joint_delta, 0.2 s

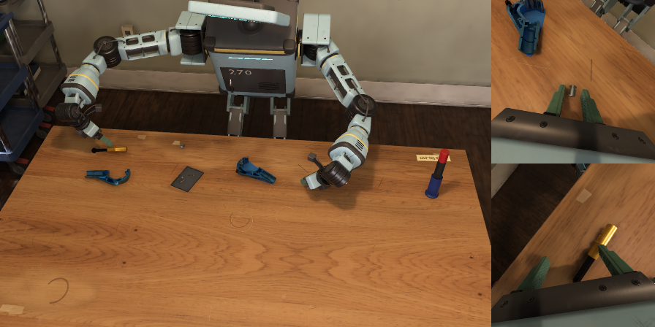R joints 120 78 -108 70 -69 98 30, 384 -582 813, -36 31 -88, 65 76 1, 92. L joints 95 36 -69 60 109 -105 -116, 514 249 782, -54 -45 -71, -64 77 0, 30. Torso joints 359. Base. Camera 1874 229 2157, -72 -11 -69, -12 99 -3

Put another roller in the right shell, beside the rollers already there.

L497498500497498503497500
